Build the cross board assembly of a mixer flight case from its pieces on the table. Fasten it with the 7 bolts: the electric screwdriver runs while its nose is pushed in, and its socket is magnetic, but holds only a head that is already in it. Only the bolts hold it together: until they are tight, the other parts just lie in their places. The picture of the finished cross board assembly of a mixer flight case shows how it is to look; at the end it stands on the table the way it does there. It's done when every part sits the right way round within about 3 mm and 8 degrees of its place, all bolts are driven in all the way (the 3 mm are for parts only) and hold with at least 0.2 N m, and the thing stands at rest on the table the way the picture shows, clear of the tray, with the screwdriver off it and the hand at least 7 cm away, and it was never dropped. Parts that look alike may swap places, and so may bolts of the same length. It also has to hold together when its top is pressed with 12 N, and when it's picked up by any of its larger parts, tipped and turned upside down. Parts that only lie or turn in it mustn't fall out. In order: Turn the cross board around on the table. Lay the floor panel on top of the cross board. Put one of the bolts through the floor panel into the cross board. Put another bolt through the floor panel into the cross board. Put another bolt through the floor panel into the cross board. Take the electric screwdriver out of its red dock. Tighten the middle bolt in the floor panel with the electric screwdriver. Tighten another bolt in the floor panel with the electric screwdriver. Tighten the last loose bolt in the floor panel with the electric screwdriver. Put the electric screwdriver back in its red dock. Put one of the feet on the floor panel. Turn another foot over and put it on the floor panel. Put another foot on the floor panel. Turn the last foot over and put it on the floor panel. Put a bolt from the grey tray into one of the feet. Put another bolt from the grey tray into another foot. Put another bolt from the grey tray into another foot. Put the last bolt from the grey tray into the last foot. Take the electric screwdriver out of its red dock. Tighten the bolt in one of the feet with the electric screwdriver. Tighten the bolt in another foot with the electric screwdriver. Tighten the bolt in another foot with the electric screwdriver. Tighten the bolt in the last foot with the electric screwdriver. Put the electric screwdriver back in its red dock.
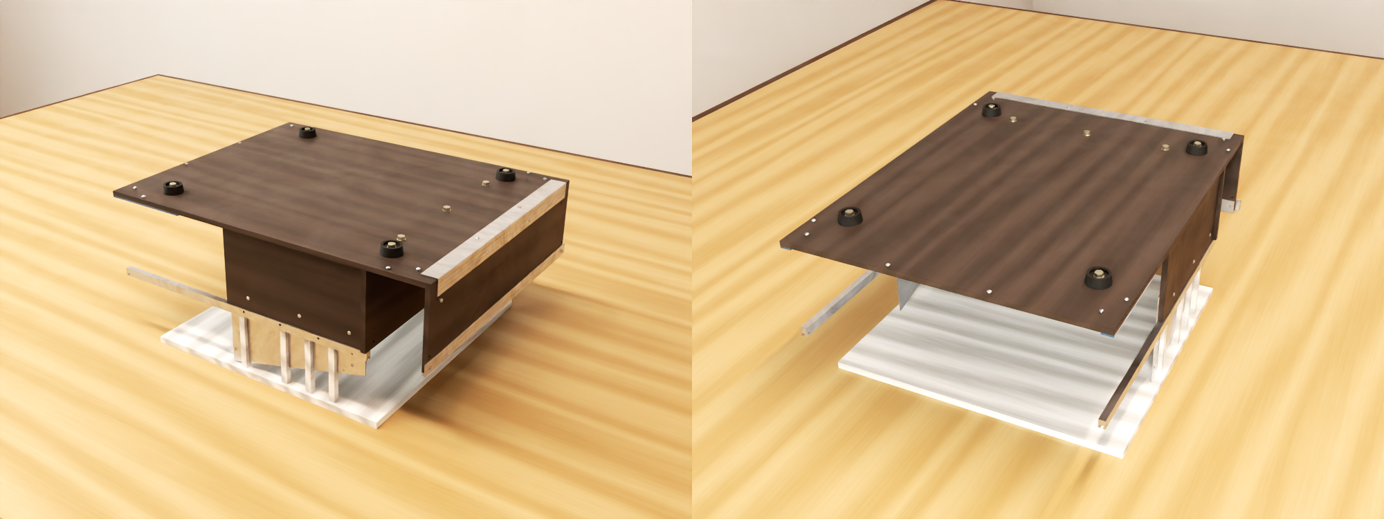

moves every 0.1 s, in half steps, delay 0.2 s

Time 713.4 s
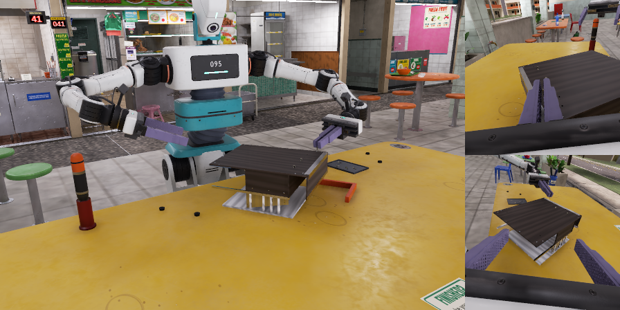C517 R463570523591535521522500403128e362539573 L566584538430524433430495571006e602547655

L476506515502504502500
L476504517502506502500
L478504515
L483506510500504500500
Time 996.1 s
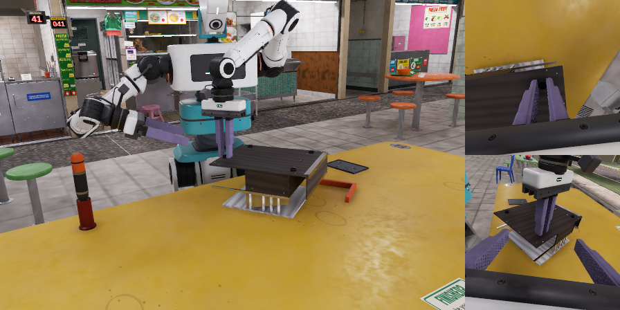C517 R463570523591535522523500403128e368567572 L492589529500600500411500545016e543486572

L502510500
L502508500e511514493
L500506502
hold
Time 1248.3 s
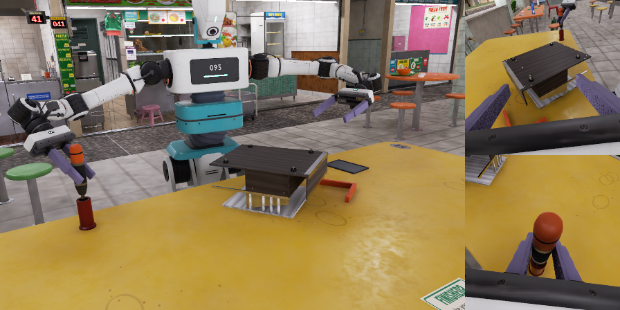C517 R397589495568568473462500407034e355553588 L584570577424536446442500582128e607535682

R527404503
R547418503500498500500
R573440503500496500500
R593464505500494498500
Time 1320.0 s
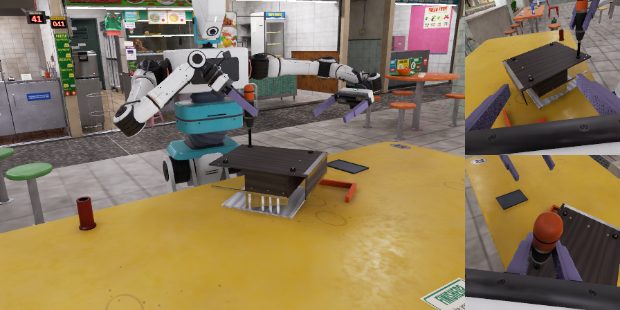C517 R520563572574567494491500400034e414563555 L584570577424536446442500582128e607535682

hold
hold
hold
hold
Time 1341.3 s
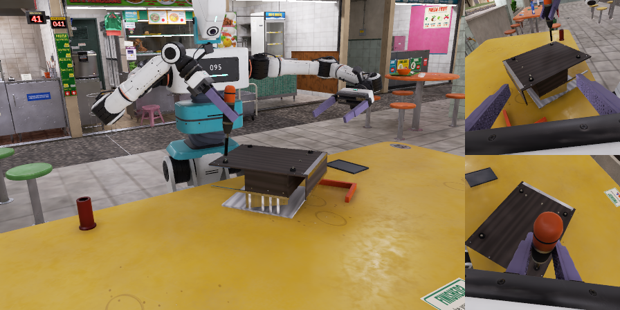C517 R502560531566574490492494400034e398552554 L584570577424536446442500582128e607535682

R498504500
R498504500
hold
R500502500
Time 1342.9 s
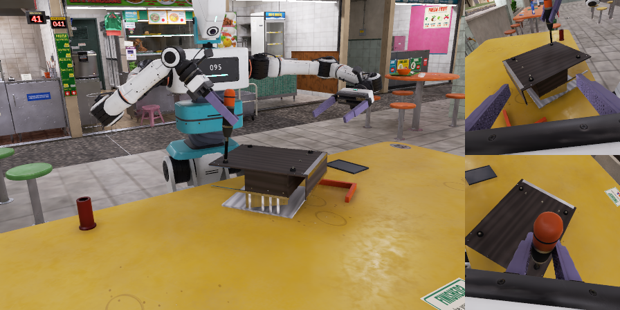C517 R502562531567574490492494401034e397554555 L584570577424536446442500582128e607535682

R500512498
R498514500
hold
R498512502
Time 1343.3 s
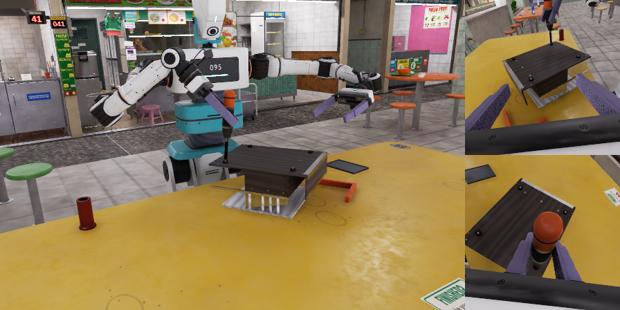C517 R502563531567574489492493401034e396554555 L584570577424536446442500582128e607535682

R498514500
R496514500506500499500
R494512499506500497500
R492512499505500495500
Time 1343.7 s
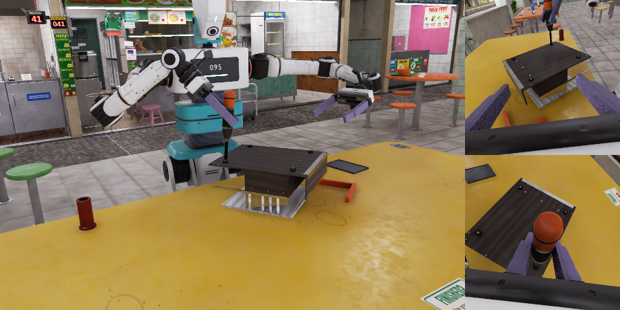C517 R501563531567573489492493401034e396554556 L584570577424536446442500582128e607535682

R492514497505500495500
R492514497508500497500
R494516497508500497500
R494516499
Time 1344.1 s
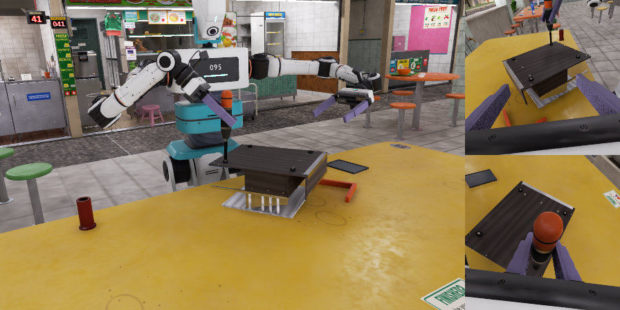C517 R500563530571570491492495400034e393556557 L584570577424536446442500582128e607535682

R494516499506500497500
R492514497506500497500
hold
hold
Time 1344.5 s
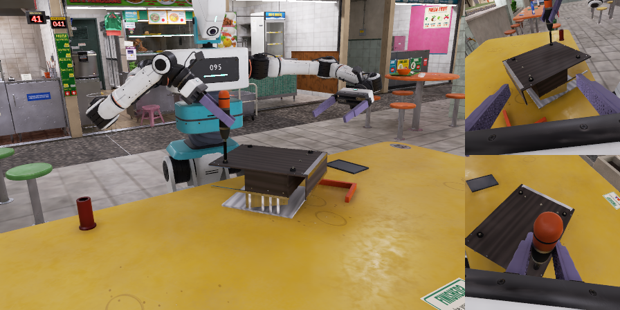C517 R499562529573568492492498400034e391557558 L584570577424536446442500582128e607535682

hold
hold
R498518500
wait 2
R498516500
hold
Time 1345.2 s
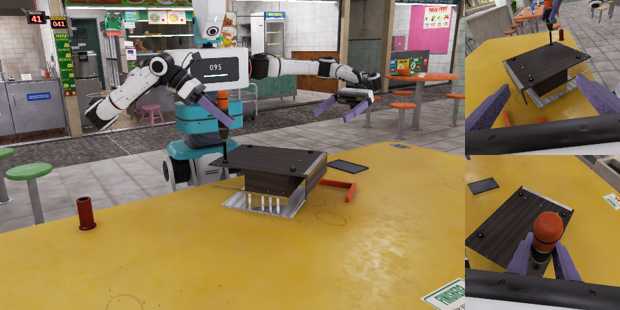C517 R498562529574566493492499400034e390557559 L584570577424536446442500582128e607535682

hold
hold
R498518500
hold
hold
hold
hold
hold
R498516500
hold
hold
hold
R498518500
hold
hold
hold
R498516500
hold
hold
R498518500
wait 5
R498516500
hold
hold
hold
Re486480498
hold
R498514500
R498508502502496504500
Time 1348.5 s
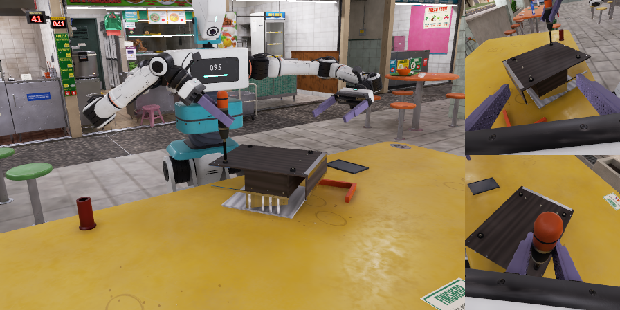C517 R498562529575566493492499400034e389556559 L584570577424536446442500582128e607535682

R498502502502494504500
R498498502502494504500
R498498502
R498496502
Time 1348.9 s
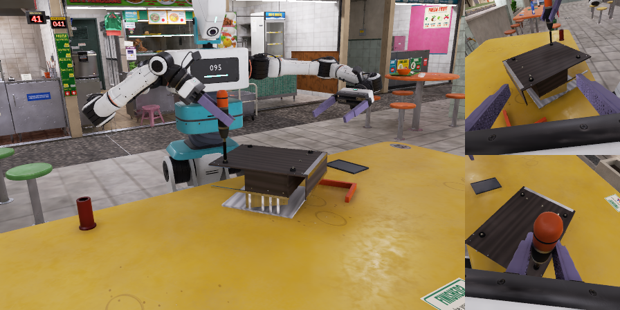C517 R498562529574567495495499400034e389554558 L584570577424536446442500582128e607535682

R498494502
R500490502502498500500
R500488500
R500488500
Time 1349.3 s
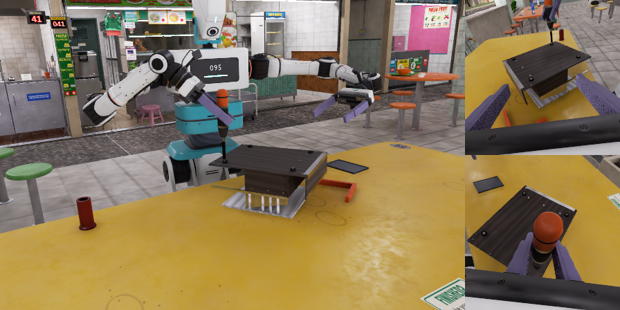C517 R498561529573568497496500400034e389553558 L584570577424536446442500582128e607536682

R500492500
hold
hold
R500498500
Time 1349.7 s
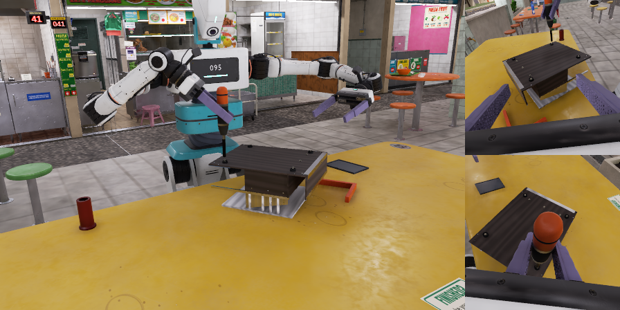C517 R498559529574568498496501400034e390553557 L584570577424536446442500582128e607535682

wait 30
R500494500
R500486500
R500480500
R502480500
R506484499498504500500
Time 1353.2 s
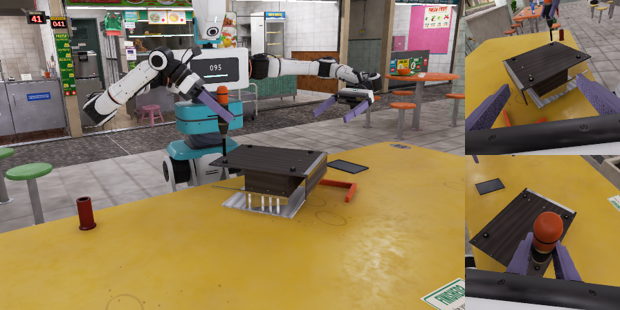C517 R498559529574568498496501400034e390552557 L584570577424536446442500582128e607535682

R508492499498506500500
R508496499500506500500
R506496499
R504496500500502500500
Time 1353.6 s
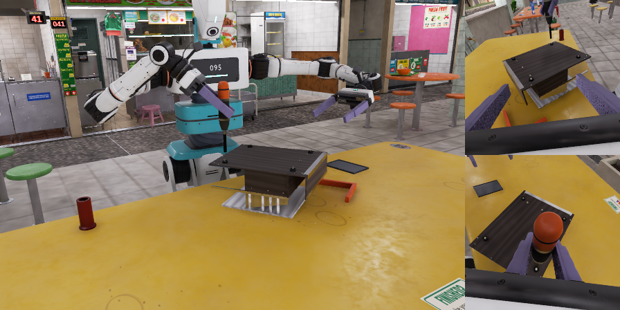C517 R499556529573568495494500400034e392551556 L584570577424536446442500582128e607535682

R500498500
hold
hold
hold
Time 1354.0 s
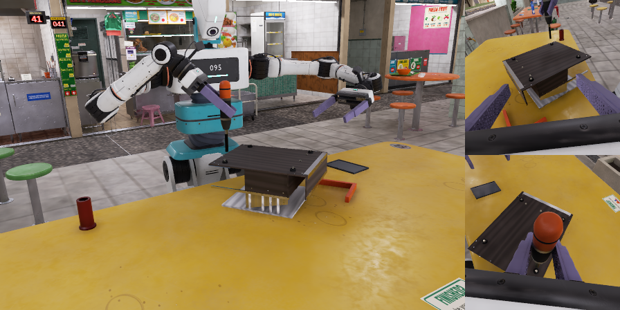C517 R500555529573568494492500400034e393551556 L584570577424536446442500582128e607535682

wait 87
R494500499500502496500
R486504498501502492500
R480506498503500490500
R477508497505498487500
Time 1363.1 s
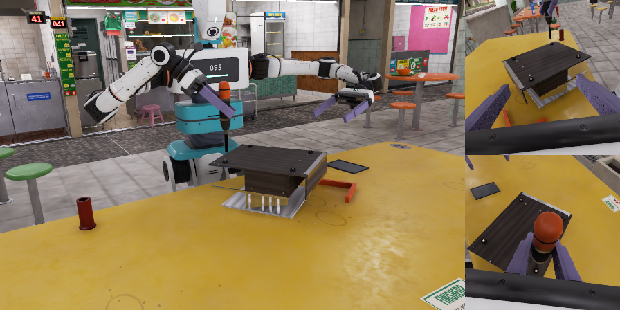C517 R499556529575566493491500400034e391551556 L584570577424536446442500582128e607535682

R477508497505500487500
R479508494503500488500
R485506496501500492500
R494508499502500496500
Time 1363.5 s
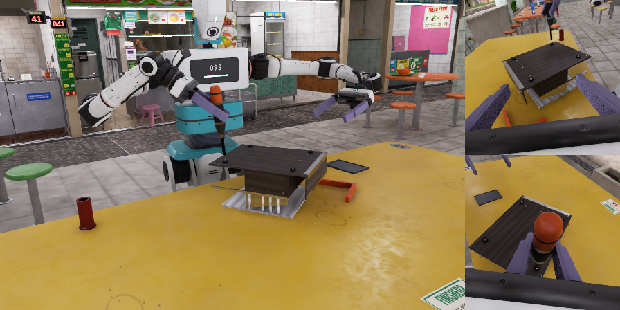C517 R495557528580560496492504400034e384555561 L584570577424536446442500582128e607535682

R500508500
R502508502
R500506502
R500504502
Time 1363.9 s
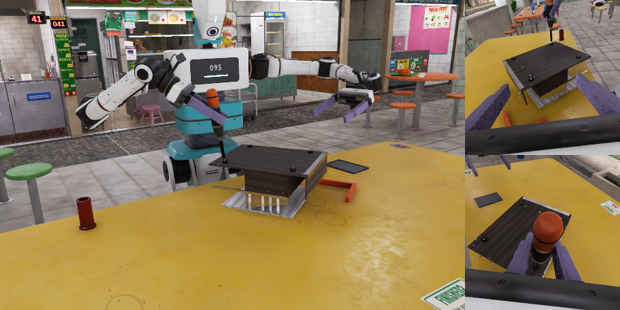C517 R493560527582557496492505400034e381557563 L584570577424536446442500582128e607535682

hold
R500500500
R500502500
R500502502
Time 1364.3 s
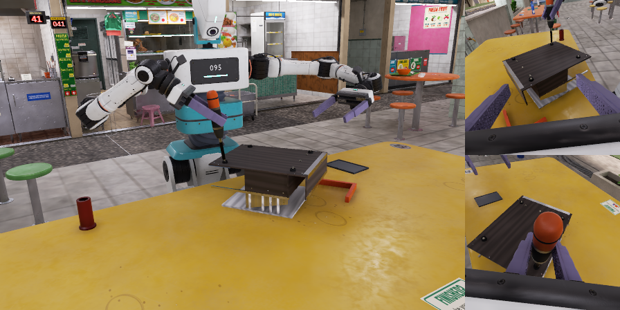C517 R493561528582557496492505400034e381557564 L584570577424536446442500582128e607535682

R500504502
hold
hold
hold
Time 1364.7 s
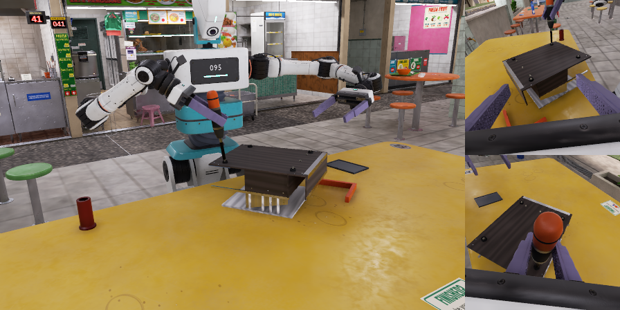C517 R494561528583556496492505400034e381557564 L584570577424536446442500582128e607535682

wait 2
R500506500
R500510500
R500512500
R500512498
R498514498
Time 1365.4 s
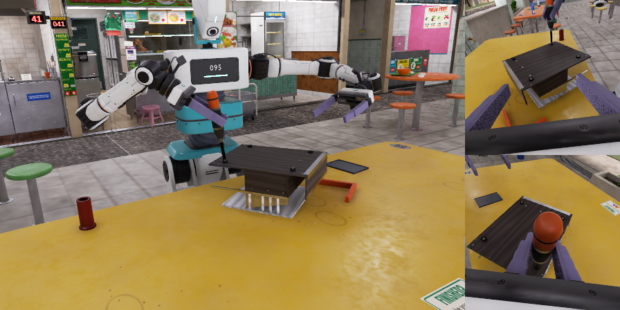C517 R494561528583556496492505400034e381558564 L584570577424536446442500582128e607535682

R498514498
R498514498
R500514498
R502516500499500506500
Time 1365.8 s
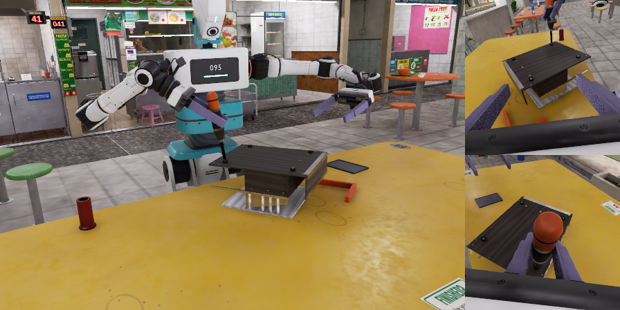C517 R494562528583555496492505400034e380558564 L584570577424536446442500582128e607535682

R504518502497500508500
R508518501497500510500
R508518501497500512500
R508520499497500512500
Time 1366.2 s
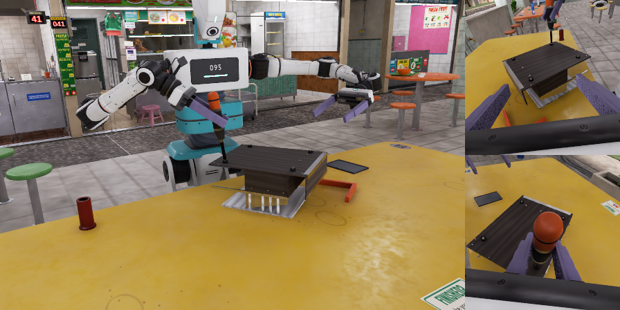C517 R494562528582556496492504400034e381558564 L584570577424536446442500582128e607535682

R508516501499500510500
R508516501499500510500
R508516501497502510500
R508518501497500508500
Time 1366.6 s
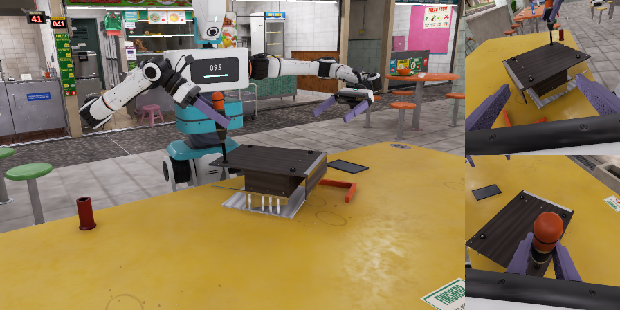C517 R496563529578563495492502400034e384556561 L584570577424536446442500582128e607535682

R508518501499500508500
R508516501499500508500
R504516500
hold
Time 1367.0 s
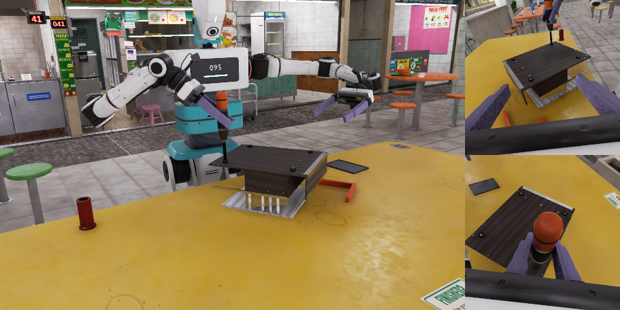C517 R498563529574567494491500400034e388555559 L584570577424536446442500582128e607535682

R500516498
hold
hold
hold
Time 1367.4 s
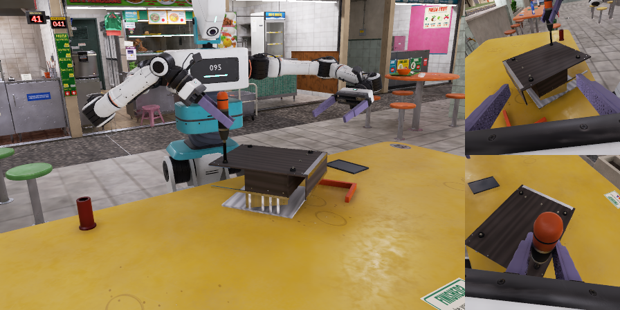C517 R498563529574567494492500400034e388555559 L584570577424536446442500582128e607535682

hold
R500516500
hold
hold
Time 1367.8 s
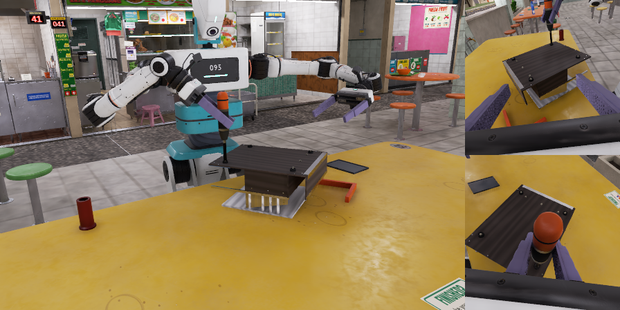C517 R498563529574567494492500400034e388555559 L584570577424536446442500582128e607535682

R500516498
hold
hold
hold
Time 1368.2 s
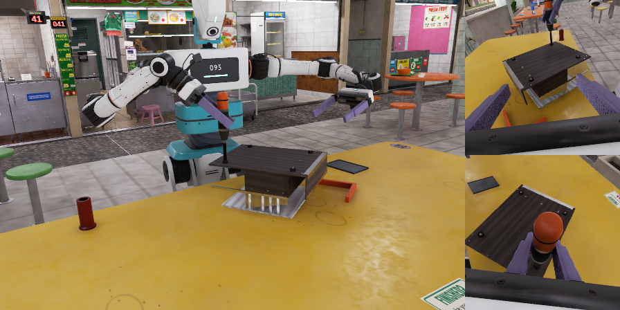C517 R498563529574567493492500400034e388555559 L584570577424536446442500582128e607535682

hold
hold
hold
R500516498
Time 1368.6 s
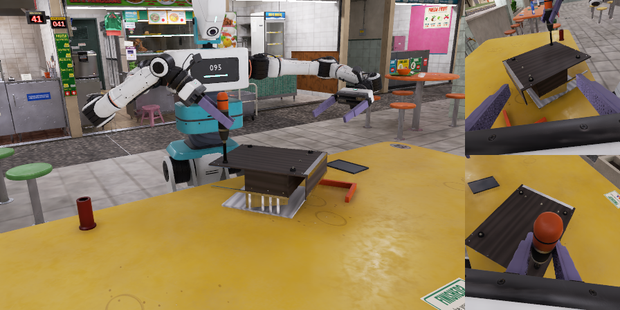C517 R498564529574567494492500400034e388555559 L584570577424536446442500582128e607535682

hold
hold
hold
hold
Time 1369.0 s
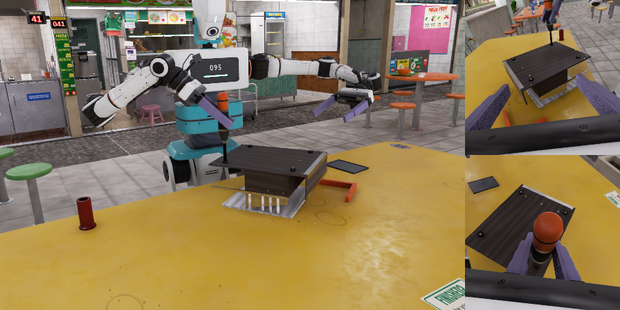C517 R498564529574567494492500400034e388555559 L584570577424536446442500582128e607535682

hold
hold
hold
hold
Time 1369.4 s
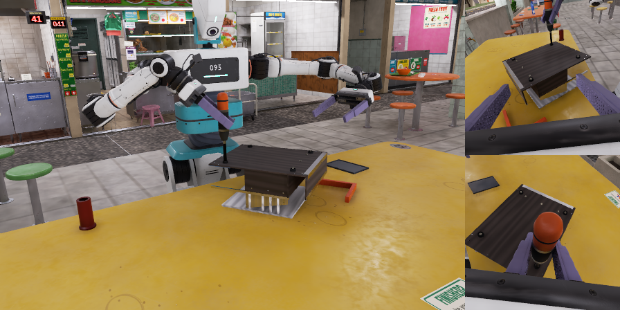C517 R498564529574567494492500400034e388555559 L584570577424536446442500582128e607535682

R500516500
hold
hold
R500514498
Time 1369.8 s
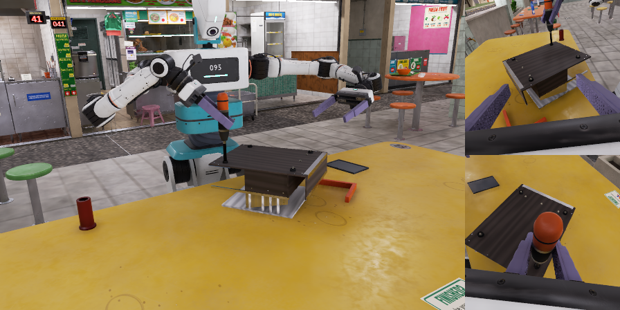C517 R498564529574567493491500400034e388555559 L584570577424536446442500582128e607535682

hold
hold
R500516500
hold
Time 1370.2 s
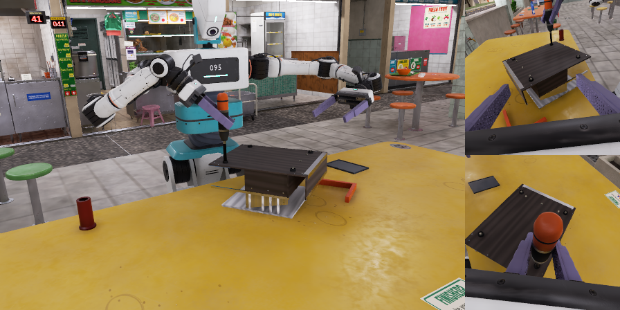C517 R498564529574567494492500400034e388555559 L584570577424536446442500582128e607535682

hold
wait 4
R500512498502498502500
R500506500502496502500
R500500502500494502500
